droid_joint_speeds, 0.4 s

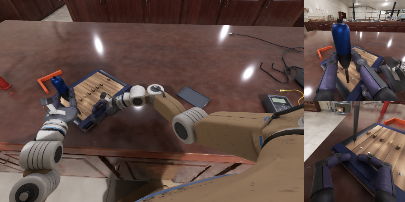R joints 39 -8 0 48 -60 -27 82, 526 44 32, 33 85 -41, 93 -36 0, 14, tips 0 -16 130, 0 15 131. L joints 21 14 -48 110 24 -35 103, 535 63 178, 93 -36 -9, -36 -93 3, 23, tips 0 -6 151, 0 -46 156. Torso joints 434. Base. Head -28 50. Camera 96 -35 539, 57 -30 -77, -46 -89 0

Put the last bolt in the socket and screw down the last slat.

[0.00, 0.00, 0.00, 0.00, 0.00, 0.00, 0.00, 0.89, 0.000, 0.000, 0.000, 0.000, 0.000, 0.000, -0.02, 0.00, -0.01, -0.03, 0.01, 0.04, 0.00, 0.93, 0.000, 0.000, 0.000, 0.000, 0.000, 0.000, 0.000, 0.000, 0.000, 0.000, 0.00, 0.00]
